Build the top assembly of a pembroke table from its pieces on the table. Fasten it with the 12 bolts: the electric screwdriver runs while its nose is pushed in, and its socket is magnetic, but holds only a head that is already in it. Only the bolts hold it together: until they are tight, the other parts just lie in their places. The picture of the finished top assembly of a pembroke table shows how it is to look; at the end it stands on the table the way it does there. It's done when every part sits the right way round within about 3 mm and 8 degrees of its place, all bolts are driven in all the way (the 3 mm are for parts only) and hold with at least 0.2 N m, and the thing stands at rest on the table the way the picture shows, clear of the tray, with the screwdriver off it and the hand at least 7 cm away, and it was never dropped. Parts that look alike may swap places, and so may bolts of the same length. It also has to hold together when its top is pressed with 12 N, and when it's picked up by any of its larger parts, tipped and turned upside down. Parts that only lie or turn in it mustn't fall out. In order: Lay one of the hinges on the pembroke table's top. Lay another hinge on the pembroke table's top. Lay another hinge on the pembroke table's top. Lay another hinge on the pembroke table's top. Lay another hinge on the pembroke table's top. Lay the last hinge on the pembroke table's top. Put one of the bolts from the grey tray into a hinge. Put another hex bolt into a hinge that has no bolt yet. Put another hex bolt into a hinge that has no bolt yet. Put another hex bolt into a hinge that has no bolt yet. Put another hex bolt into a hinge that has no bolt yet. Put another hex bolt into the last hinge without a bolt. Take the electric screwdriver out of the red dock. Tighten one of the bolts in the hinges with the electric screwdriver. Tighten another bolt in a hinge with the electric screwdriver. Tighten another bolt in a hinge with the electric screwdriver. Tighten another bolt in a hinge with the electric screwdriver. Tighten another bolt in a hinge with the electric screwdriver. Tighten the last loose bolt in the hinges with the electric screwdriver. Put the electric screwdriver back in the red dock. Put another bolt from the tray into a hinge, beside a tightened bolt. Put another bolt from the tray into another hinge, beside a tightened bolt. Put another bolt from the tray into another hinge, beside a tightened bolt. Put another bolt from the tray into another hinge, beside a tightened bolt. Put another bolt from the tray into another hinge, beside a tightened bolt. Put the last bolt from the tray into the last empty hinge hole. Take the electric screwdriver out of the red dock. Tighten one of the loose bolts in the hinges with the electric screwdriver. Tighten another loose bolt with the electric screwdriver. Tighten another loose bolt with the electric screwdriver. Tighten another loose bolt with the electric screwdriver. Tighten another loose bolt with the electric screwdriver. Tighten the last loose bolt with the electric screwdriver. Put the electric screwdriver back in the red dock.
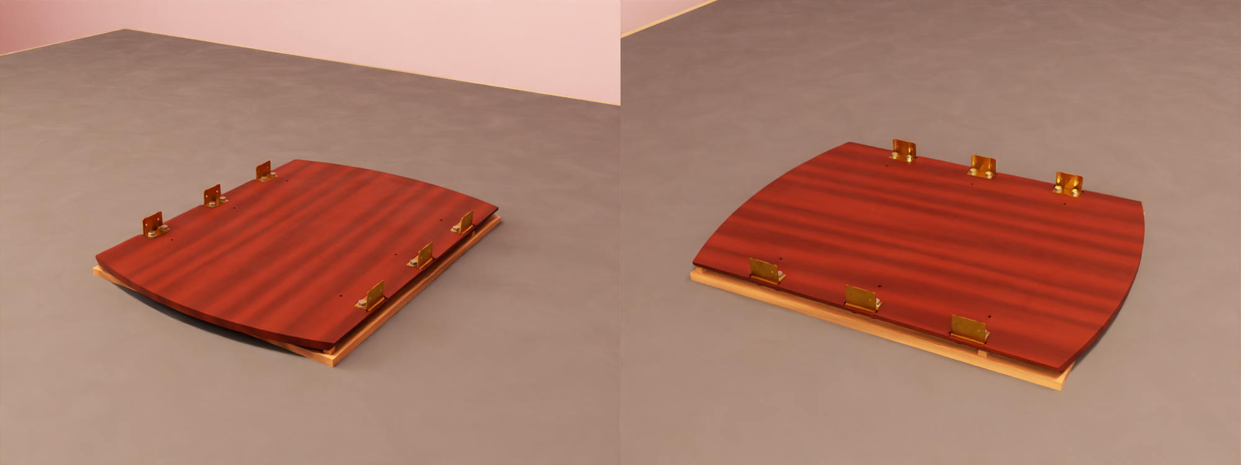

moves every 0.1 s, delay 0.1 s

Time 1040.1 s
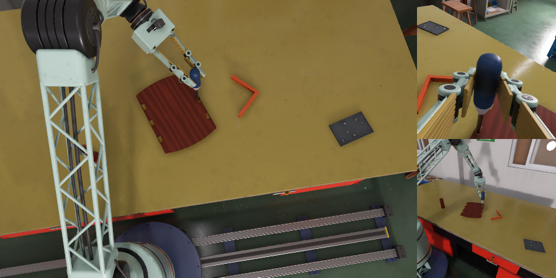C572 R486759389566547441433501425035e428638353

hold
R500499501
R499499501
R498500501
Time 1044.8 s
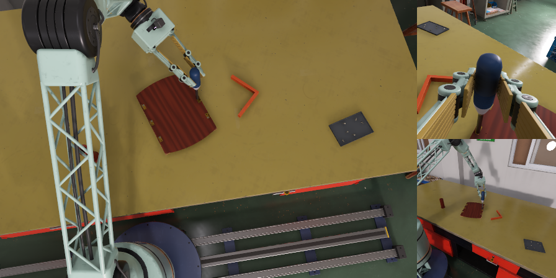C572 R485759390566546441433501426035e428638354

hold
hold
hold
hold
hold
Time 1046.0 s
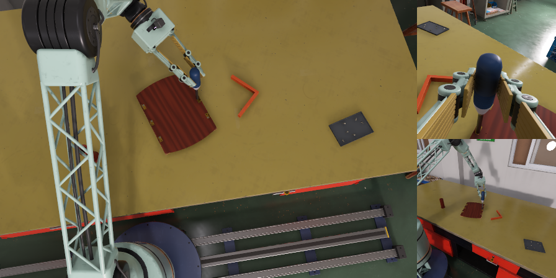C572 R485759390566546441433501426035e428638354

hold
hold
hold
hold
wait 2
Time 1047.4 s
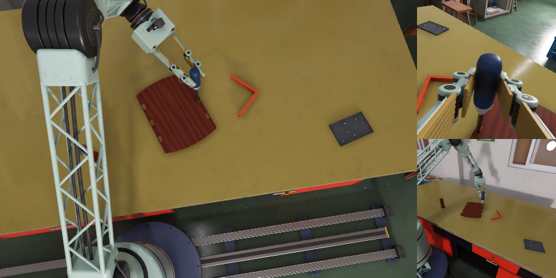C572 R485759390566546441433501426035e428638354

hold
hold
hold
hold
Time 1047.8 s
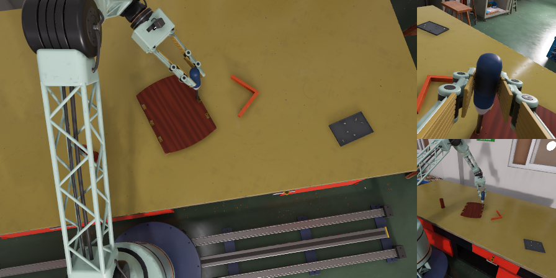C572 R485759390566546441433501426035e428638354

hold
hold
hold
hold
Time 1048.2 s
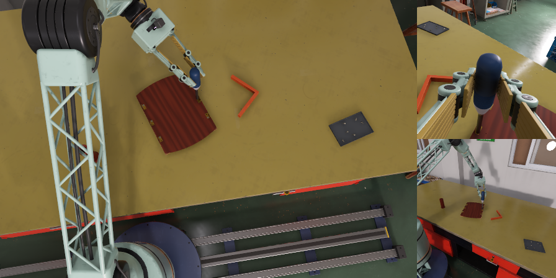C572 R485759390566546441433501426035e428638354

hold
hold
hold
hold
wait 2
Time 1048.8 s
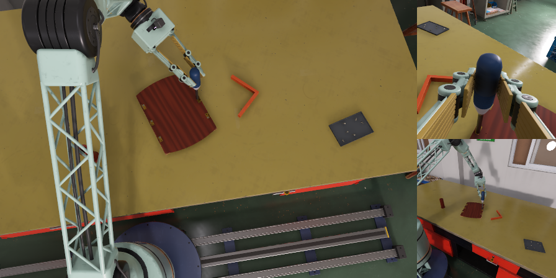C572 R485759390566546441433501426035e428638354

hold
hold
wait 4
R500500500
R500501500
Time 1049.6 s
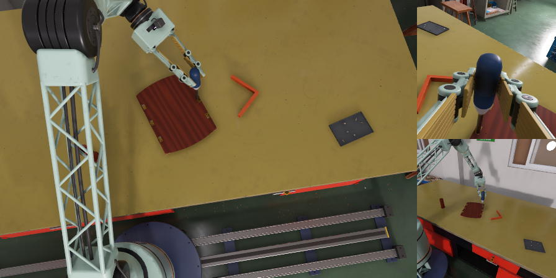C572 R485759390566546441433501426035e428638354

R500502500
R500502500
R500503500
R500503500
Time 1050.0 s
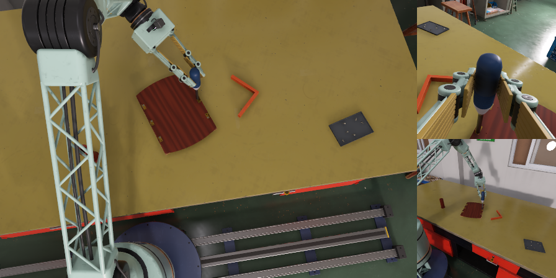C572 R485759390566546441433501426035e427639354

R500503500
R500503500
R500503500
hold
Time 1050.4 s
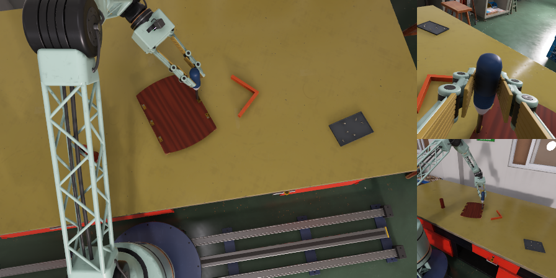C572 R485760390566546441433501426035e427639354

R501503500
hold
R500503500
R500503499
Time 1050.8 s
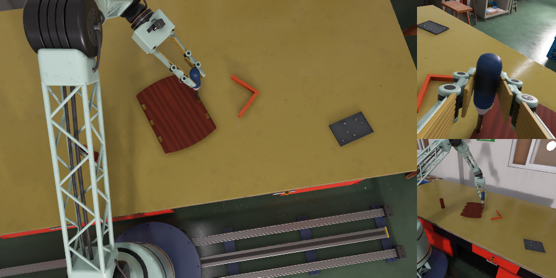C572 R485760390566546441433501426035e428640354

hold
R501503500
hold
R500504500
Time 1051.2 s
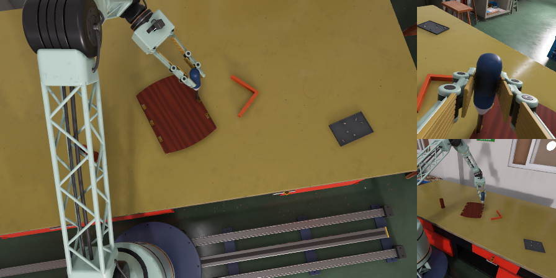C572 R485760390566546441433501425035e427639354

hold
hold
hold
hold
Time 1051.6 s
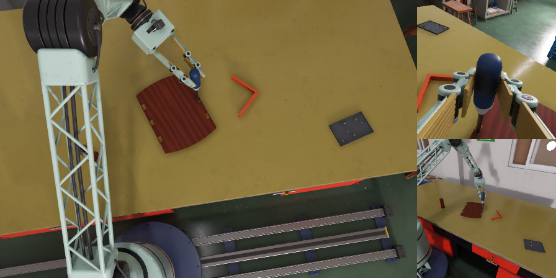C572 R485760390567546441433501425035e427640354

R501503500
hold
hold
R500503499
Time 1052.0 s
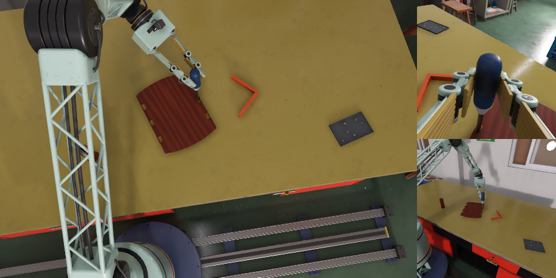C572 R485761390566546441433501426035e428640355

hold
R500503500
hold
hold
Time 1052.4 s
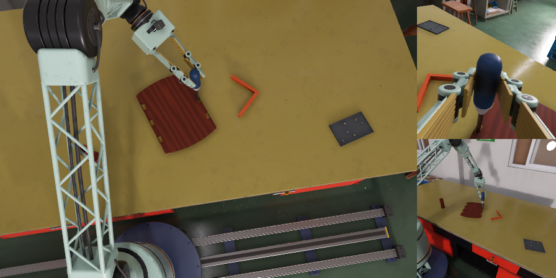C572 R486761390567546442434501425035e427640354

hold
hold
hold
hold
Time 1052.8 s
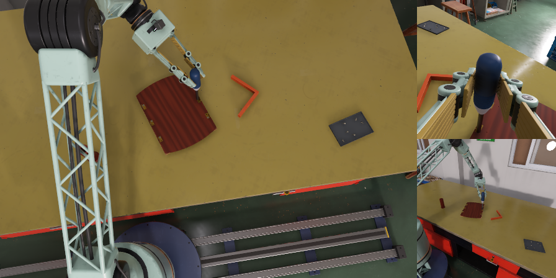C572 R485761390566546441433501426035e427640355

hold
hold
hold
hold
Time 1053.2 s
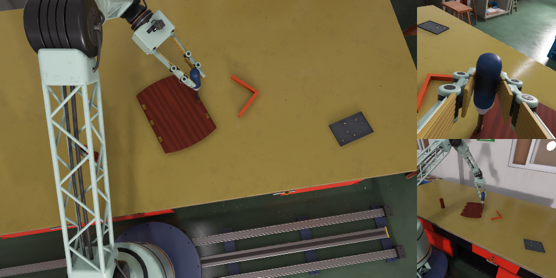C572 R485761390566546441433501426035e427640355

hold
hold
hold
hold
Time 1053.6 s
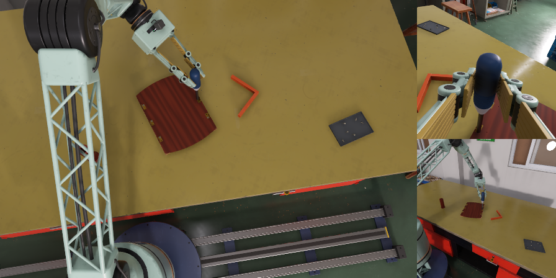C572 R485761390566546441433501426035e427640355

hold
hold
hold
hold
